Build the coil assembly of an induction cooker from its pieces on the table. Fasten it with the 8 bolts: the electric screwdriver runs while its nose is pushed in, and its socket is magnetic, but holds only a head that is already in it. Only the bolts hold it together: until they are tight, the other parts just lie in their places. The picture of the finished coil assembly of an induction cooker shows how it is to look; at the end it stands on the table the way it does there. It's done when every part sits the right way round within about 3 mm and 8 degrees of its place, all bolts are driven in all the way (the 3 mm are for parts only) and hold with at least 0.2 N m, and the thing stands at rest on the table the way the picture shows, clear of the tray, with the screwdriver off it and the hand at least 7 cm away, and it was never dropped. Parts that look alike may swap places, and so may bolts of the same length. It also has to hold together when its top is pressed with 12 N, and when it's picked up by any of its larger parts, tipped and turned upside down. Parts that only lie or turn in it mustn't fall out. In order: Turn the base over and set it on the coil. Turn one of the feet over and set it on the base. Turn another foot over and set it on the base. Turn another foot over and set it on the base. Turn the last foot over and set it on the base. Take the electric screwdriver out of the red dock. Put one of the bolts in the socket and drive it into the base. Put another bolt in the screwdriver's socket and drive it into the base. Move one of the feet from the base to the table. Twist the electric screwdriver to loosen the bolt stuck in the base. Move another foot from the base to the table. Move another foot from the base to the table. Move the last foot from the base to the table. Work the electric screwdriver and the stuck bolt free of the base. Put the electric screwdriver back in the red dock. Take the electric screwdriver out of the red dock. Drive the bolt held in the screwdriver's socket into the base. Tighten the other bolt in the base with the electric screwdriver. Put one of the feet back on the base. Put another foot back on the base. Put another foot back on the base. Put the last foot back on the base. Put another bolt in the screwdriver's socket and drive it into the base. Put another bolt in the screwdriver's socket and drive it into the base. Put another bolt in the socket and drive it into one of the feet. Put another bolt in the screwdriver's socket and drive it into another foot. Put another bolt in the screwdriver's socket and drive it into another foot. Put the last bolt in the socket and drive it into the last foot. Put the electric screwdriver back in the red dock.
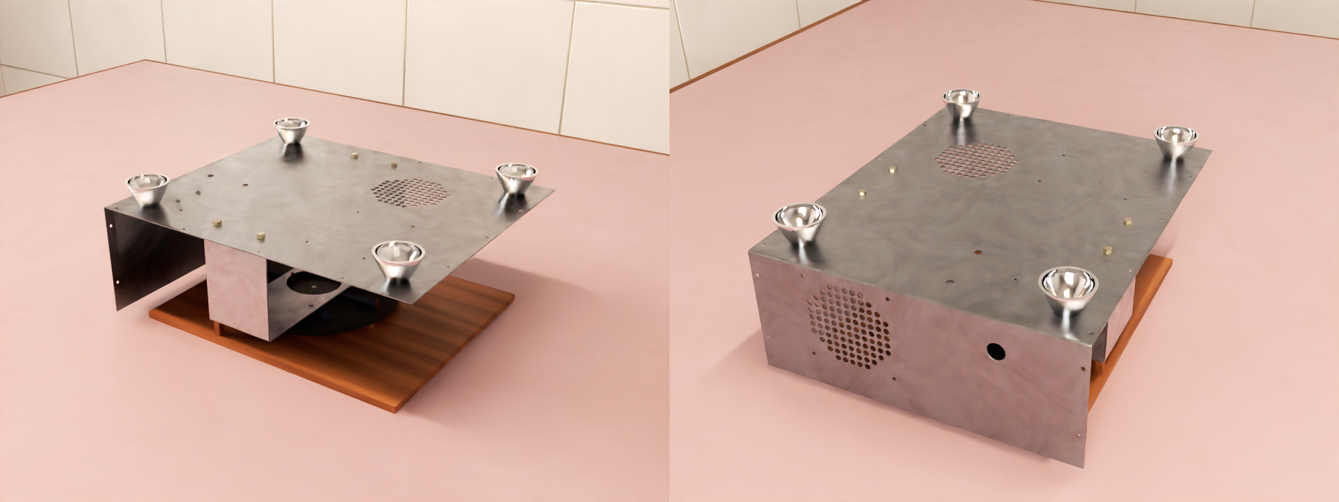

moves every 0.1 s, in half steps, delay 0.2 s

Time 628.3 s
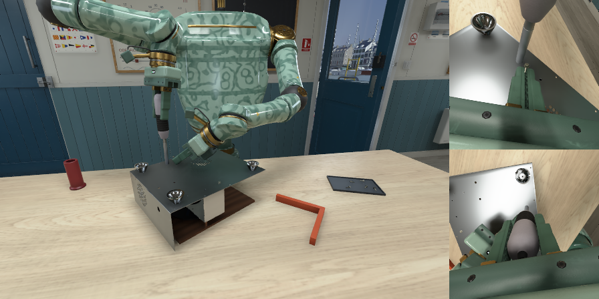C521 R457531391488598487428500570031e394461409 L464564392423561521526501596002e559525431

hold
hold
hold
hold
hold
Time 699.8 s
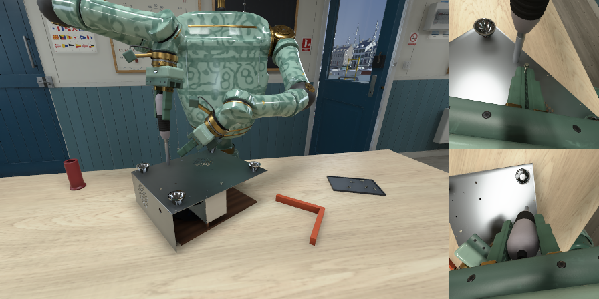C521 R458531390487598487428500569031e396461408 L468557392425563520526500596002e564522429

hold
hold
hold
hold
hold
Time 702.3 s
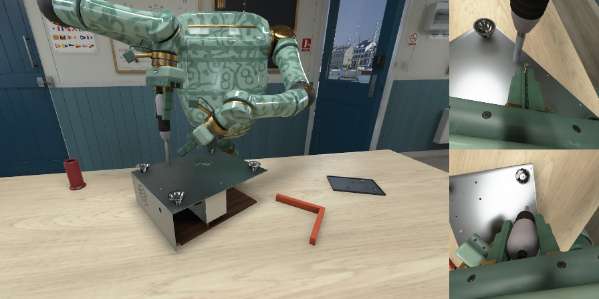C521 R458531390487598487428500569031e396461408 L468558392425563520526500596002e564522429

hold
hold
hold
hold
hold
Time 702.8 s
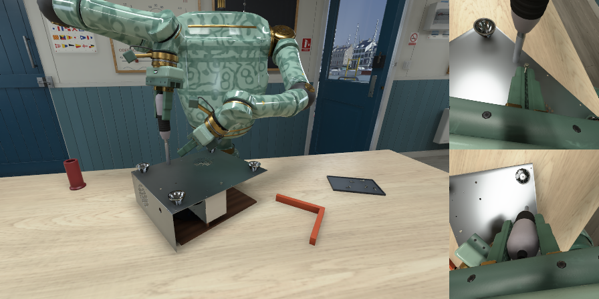C521 R458531390487598487428500569031e396461408 L468558392425563520526500596002e564522429

hold
L509500499499500498500
L522498501498500497500
L545500506498500492500
L566502509497500488500
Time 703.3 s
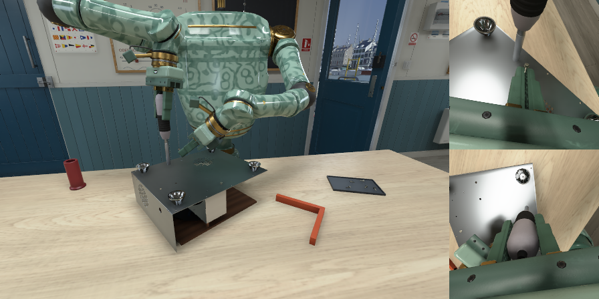C521 R458531390487598487428500569031e396461408 L471558392426565520526501597002e566522429

L588504510497500483500
L600508512496502481500
L605514512495502480500
L606518509497500479500
L602518511497500479500
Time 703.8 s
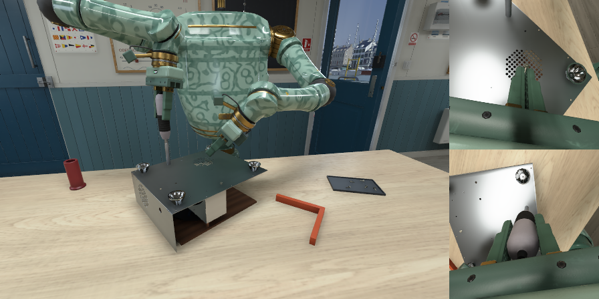C521 R458531390487598487428500569031e396461408 L495560395437576516526501597002e585518432

L599518513495502480500
L599520510495502480500
L604524506497500479500
L609528507497500479500
L607528508495500480500
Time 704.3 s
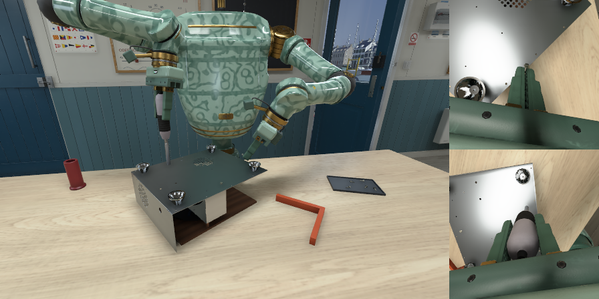C521 R458531390487598487428500569031e396461408 L526566398454588512526500597002e603513439

L607526511495500480500
L603524513496500481500e540488544
L603524513496500481500
L605524512495500480500
L603524513495500480500
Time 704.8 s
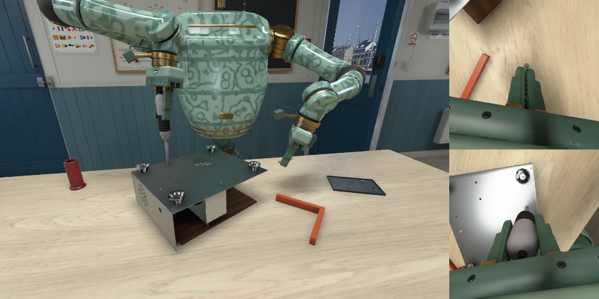C521 R458531390487598487428500569031e396460408 L555573401471595507526500597002e616508451

L603522513495500480500
L603524513495500480500
L606526514495500480500
L602526511495500480500
L594522509495500480500
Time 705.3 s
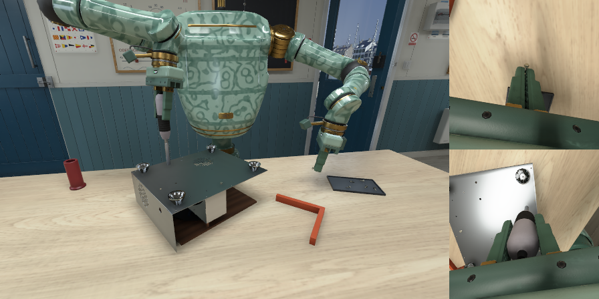C521 R458531390487598487428500569031e396460408 L585580405489599503526500597002e624504462

L574526511495500484500
L551530511497500490500
L527532507
L510528501
L502516499
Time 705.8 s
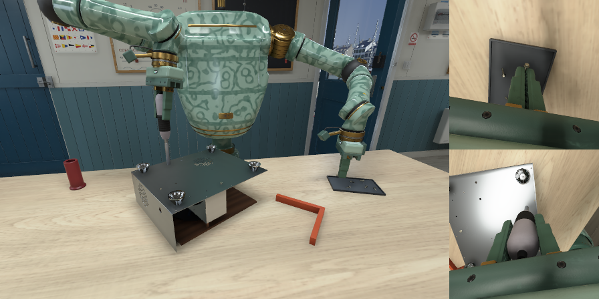C521 R458531390487598487428500569031e396460408 L600588407499600500526500597002e626504468

L499504498499500498500
hold
L498500501
hold
hold
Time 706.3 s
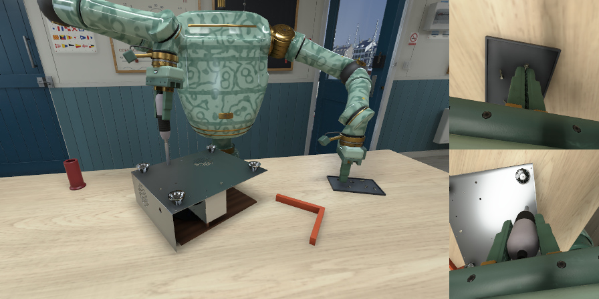C521 R458531390487598487428500569031e396460408 L600590407500600500526500597002e626505468

hold
L499500498
L497504499
L497506499
hold
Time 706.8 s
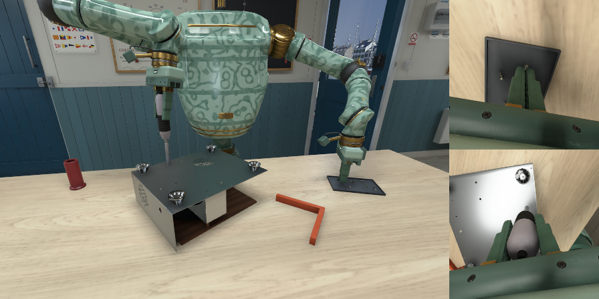C521 R458531390487598487428500569031e396460408 L599590407500600500526500597002e626505468

L500502500
L500504500
hold
hold
hold
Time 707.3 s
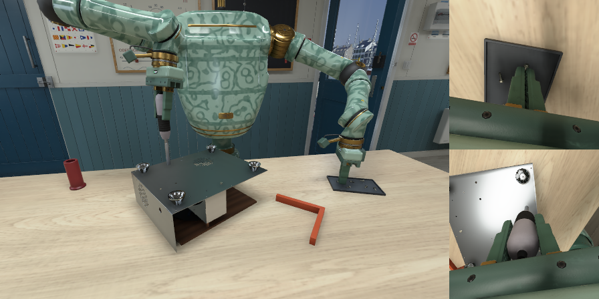C521 R458531390487598487428500569031e396460408 L599591407500600500526500597002e625506467

hold
hold
hold
hold
Le498510504
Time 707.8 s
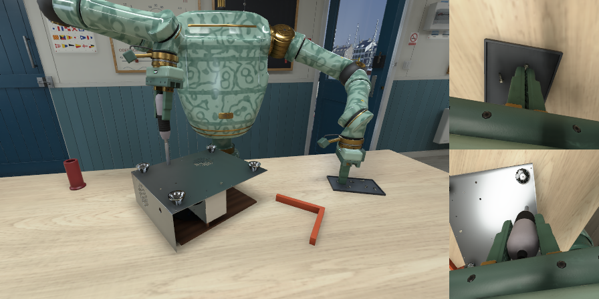C521 R458531390487598487428500569031e396460408 L599591407500600500526500597002e625506467

hold
L498500501500500500514
L500500500500500500510
hold
hold
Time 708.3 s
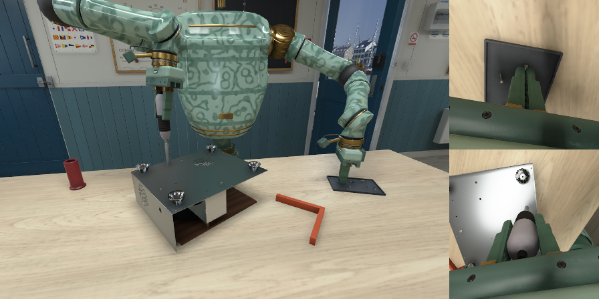C521 R458531390487598487428500569031e396460408 L599591407500600500526500597016e625507468

hold
hold
hold
hold
hold
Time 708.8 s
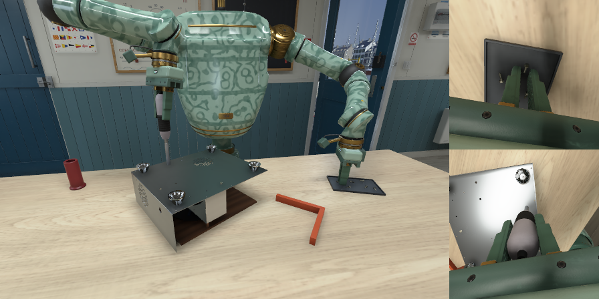C521 R458531390487598487428500569031e396460408 L599591407500600500526500597012e625507468

hold
hold
hold
hold
hold
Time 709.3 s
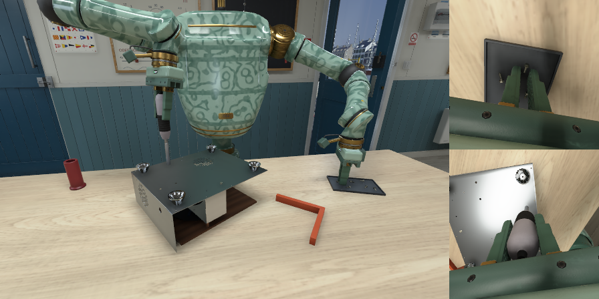C521 R458531390487598487428500569031e396460408 L599591407500600500526500597012e625507468

hold
hold
hold
hold
hold
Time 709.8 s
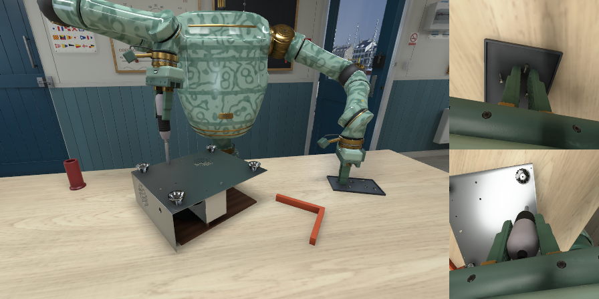C521 R458531390487598487428500569031e396460408 L599591407500600500526500597012e625507468

hold
hold
hold
hold
hold
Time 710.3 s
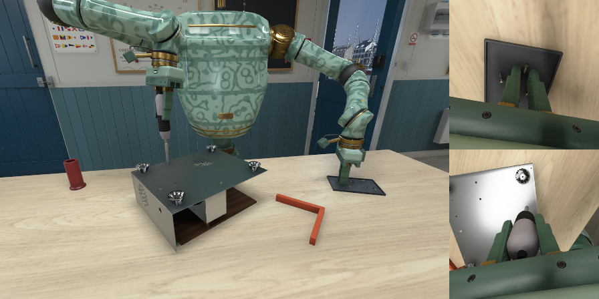C521 R458531390487598487428500569031e396460408 L599591407500600500526500597012e625507468

hold
hold
hold
hold
hold
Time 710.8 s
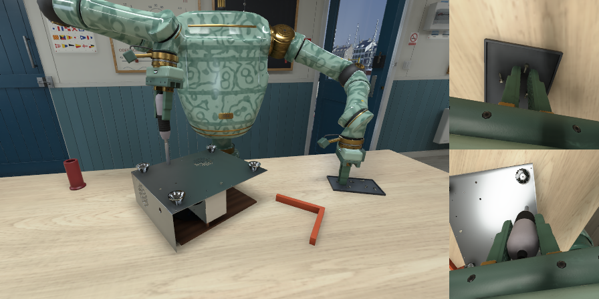C521 R458531390487598487428500569031e396460408 L599591407500600500526500597012e625507468

hold
hold
hold
hold
hold
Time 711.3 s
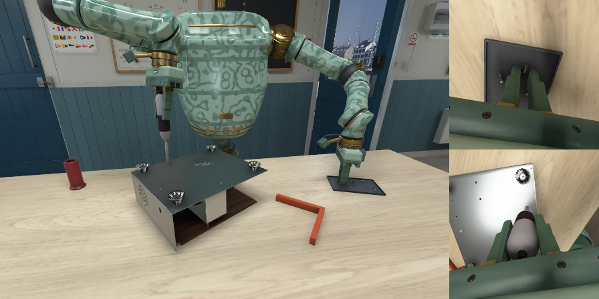C521 R458531390487598487428500569031e396460408 L599591407500600500526500597012e625507468

hold
hold
hold
hold
hold
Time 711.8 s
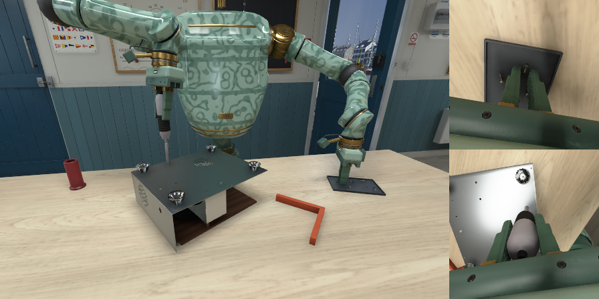C521 R458531390487598487428500569031e396460408 L599591407500600500526500597012e625507468

hold
hold
hold
hold
hold
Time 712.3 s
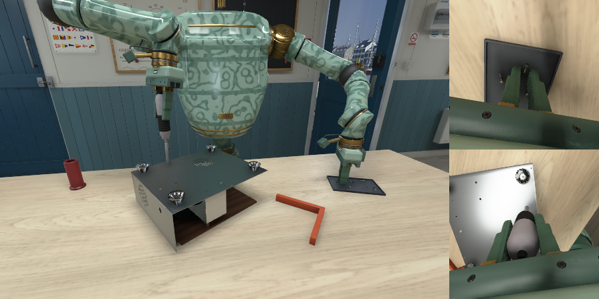C521 R458531390487598487428500569031e396460408 L599591407500600500526500597012e625507468

hold
hold
hold
hold
hold
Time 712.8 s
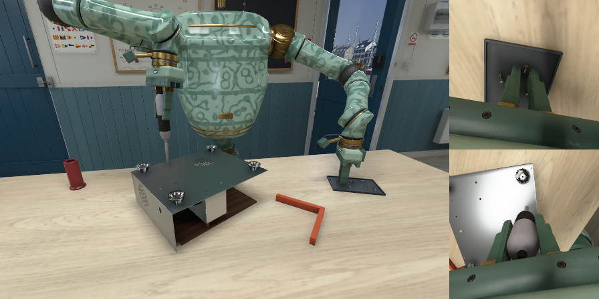C521 R458531390487598487428500569031e396460408 L599591407500600500526500597012e625507468

hold
hold
hold
hold
hold
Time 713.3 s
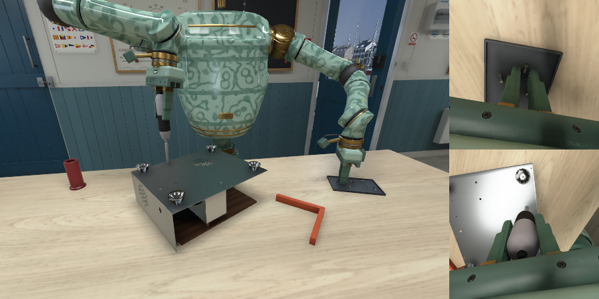C521 R458531390487598487428500569031e396460408 L599591407500600500526500597012e625507468

hold
hold
hold
hold
hold
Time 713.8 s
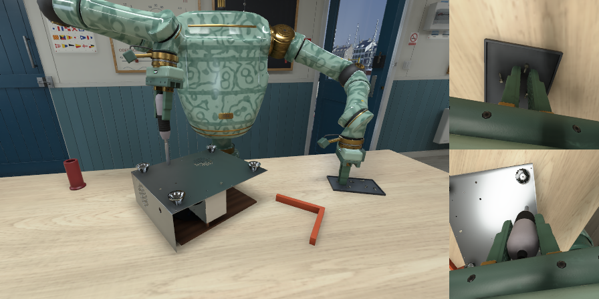C521 R458531390487598487428500569031e396460408 L599591407500600500526500597012e625507468

hold
hold
hold
hold
hold
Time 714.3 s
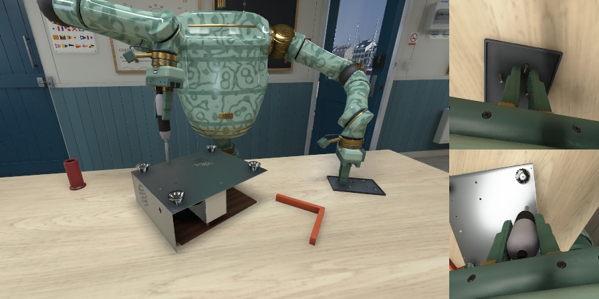C521 R458531390487598487428500569031e396460408 L599591407500600500526500597012e625507468

hold
hold
hold
hold
hold
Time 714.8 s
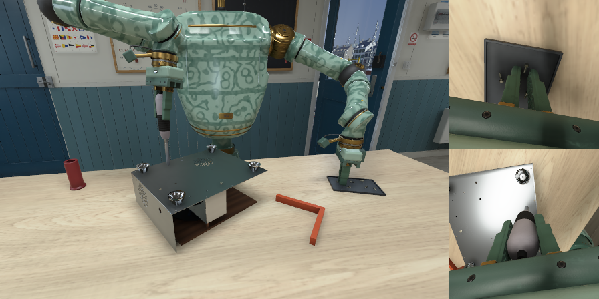C521 R458531390487598487428500569031e396460408 L599591407500600500526500597012e625507468

hold
hold
hold
hold
hold
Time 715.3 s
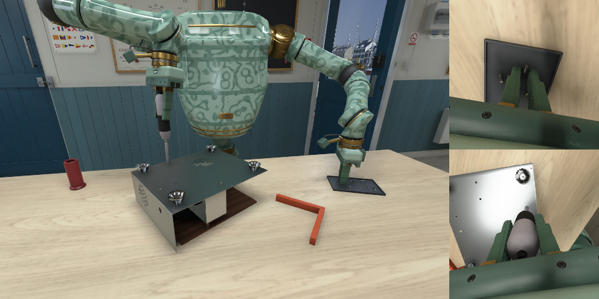C521 R458531390487598487428500569031e396460408 L599591407500600500526500597012e625507468

hold
hold
hold
hold
hold
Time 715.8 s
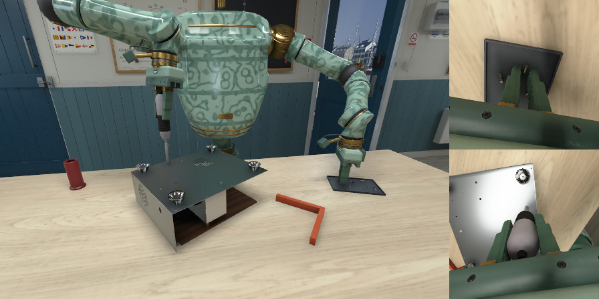C521 R458531390487598487428500569031e396460408 L599591407500600500526500597012e625507468

hold
hold
hold
hold
hold
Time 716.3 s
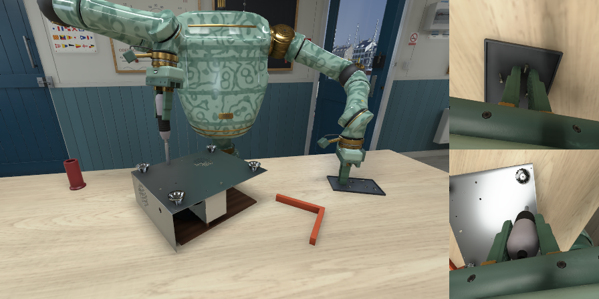C521 R458531390487598487428500569031e396460408 L599591407500600500526500597012e625507468

L500494500
L501482502500500500514
L491472501499498503500
L473468498501498506500
L449468496504498514500
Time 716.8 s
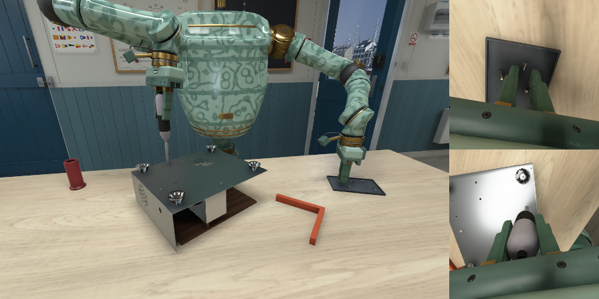C521 R458531390487598487428500569031e396460408 L598587407499600500525501597026e626505468

L425472491503498521500
L409474489502498527500
L398472489503496528500
L395470488506496529500
L396468483504498530500
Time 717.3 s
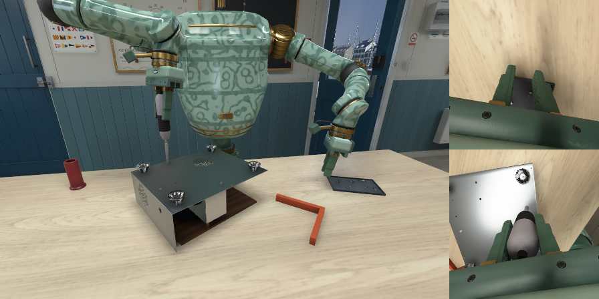C521 R458531390487598487428500569031e396460408 L575579404477597502522503597026e624507464

L399466483504498530500
L397464487504496530500
L396464490504496530500
L398464493505496532500
L397462492507496531500
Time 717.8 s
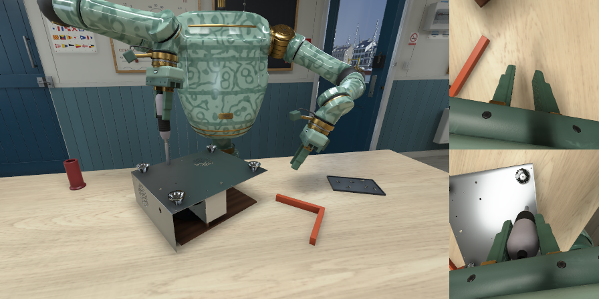C521 R458531390487598487428500569031e396460408 L546570400450587505518505598026e617511456

L400464488506498529500
L397464484504498530500e454532474
L397468484504498530500
L398468486506496529500
L401466487506496529500
